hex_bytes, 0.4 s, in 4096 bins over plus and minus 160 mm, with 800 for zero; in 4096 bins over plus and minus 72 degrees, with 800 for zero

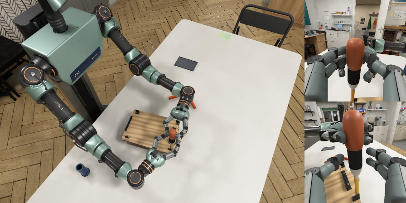R 43 871 368, 66 2 75, 75 -1 -66, 44, tips 0 -31 145, 12 30 147, -12 30 146. L 48 828 377, -37 -4 -93, -93 0 37, 27, tips 0 22 144, 12 -22 146, -12 -22 146. Base. Camera 1088, -4 83 56, 100 5 0

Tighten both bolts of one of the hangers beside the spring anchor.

7EC76C7BB80E7F1800A6D8008008008008008008008008007DE8907FE800800800E6A800800800800800800800800800800800800
